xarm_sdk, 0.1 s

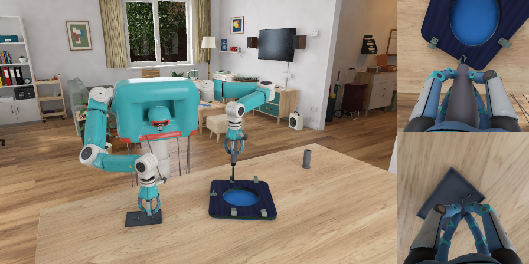R 478 -122 45, 0 0 -100, 97 -22 0, 13, tips 0 -13 123, 14 0 123, 0 13 123, -13 0 123. L 336 313 188, -2 0 -100, 82 -57 -1, 22, tips 0 17 122, 18 0 122, 0 -18 122, -17 0 122. Base. Camera 1446 -210 703, -91 28 -32, 30 95 -2
right.set_servo_cartesian([477.6, -121.8, 45.1, 179.8, 0.2, 77.1])
right.set_gripper_position(89)
right.move_thumb(0.0, -13.3, 123.2)
right.move_index(13.6, 0.0, 122.9)
right.move_middle(0.0, 13.3, 123.2)
right.move_ring(-13.2, 0.0, 123.3)
left.set_servo_cartesian([335.7, 312.6, 188.1, -179.2, 0.4, 55.1])
left.set_gripper_position(147)
left.move_thumb(0.0, 17.3, 122.1)
left.move_index(17.8, 0.0, 122.2)
left.move_middle(0.0, -17.8, 122.3)
left.move_ring(-17.3, 0.0, 122.3)
base.move(0.0, 0.0, 0.0)

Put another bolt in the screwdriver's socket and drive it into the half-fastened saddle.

right.set_servo_cartesian([478.0, -121.9, 45.1, 179.8, 0.2, 77.1])
right.set_gripper_position(90)
right.move_thumb(0.0, -13.4, 123.3)
right.move_index(14.2, 0.0, 123.0)
right.move_middle(0.0, 13.5, 123.2)
right.move_ring(-13.4, 0.0, 123.3)
left.set_servo_cartesian([335.7, 313.3, 183.9, -179.2, 0.3, 55.1])
left.set_gripper_position(49)
left.move_thumb(0.0, -12.6, 99.2)
left.move_index(-24.2, -4.0, 84.2)
left.move_middle(-1.0, 25.2, 80.3)
left.move_ring(24.7, -3.0, 82.3)
